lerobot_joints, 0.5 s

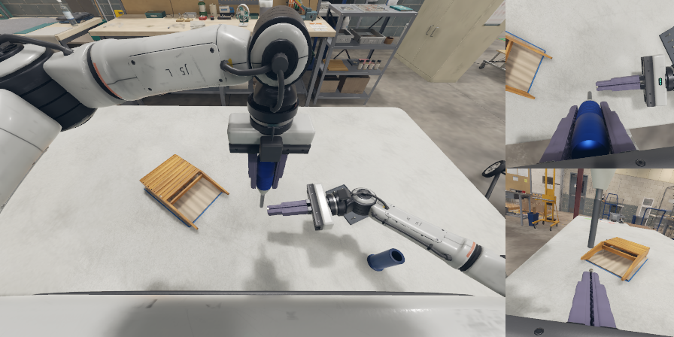R joints 20 51 -52 96 -46 50 -101, 366 -58 111, 0 97 -24, 100 0 1, 2. L joints 95 9 -81 102 -84 99 93, 359 -26 284, 0 1 -100, -1 -100 -1, 37. Torso joints 404. Base. Head 0 52. Camera 146 0 606, 62 0 -79, 0 -100 0
{"right_j1.pos": 20.1, "right_j2.pos": 50.6, "right_j3.pos": -52.5, "right_j4.pos": 96.4, "right_j5.pos": -45.8, "right_j6.pos": 50.0, "right_j7.pos": -101.4, "right_grip.pos": 1, "left_j1.pos": 94.7, "left_j2.pos": 8.9, "left_j3.pos": -81.1, "left_j4.pos": 102.0, "left_j5.pos": -83.5, "left_j6.pos": 98.9, "left_j7.pos": 93.5, "left_grip.pos": 29, "t1.pos": 404.4, "forward.pos": 0.0, "left.pos": 0.0, "turn_left.pos": 0.0, "pan.pos": 0.1, "tilt.pos": 52.0}

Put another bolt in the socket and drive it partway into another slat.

{"right_j1.pos": 18.3, "right_j2.pos": 48.2, "right_j3.pos": -51.5, "right_j4.pos": 95.5, "right_j5.pos": -43.9, "right_j6.pos": 50.1, "right_j7.pos": -103.7, "right_grip.pos": 0, "left_j1.pos": 93.9, "left_j2.pos": 7.6, "left_j3.pos": -82.0, "left_j4.pos": 101.4, "left_j5.pos": -84.8, "left_j6.pos": 97.9, "left_j7.pos": 94.0, "left_grip.pos": 0, "t1.pos": 404.5, "forward.pos": -0.1, "left.pos": 0.0, "turn_left.pos": 0.0, "pan.pos": 0.2, "tilt.pos": 52.1}
